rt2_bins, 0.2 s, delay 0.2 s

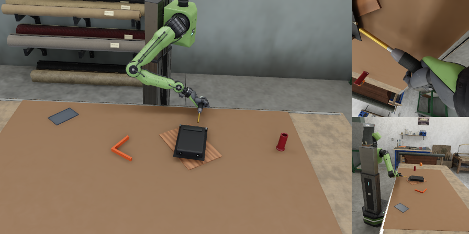R 358 -257 841, 98 14 17, 15 15 -98, 0, tips 35 63 103, 20 37 68, 5 37 68, -10 33 62. Base. Camera 719 -1875 1953, -27 75 -60, 93 37 4

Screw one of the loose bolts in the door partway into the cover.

0 129 125 123 126 129 128 255 128 128 128 128 128 128 128 128 128 128 128 128 128 128 128
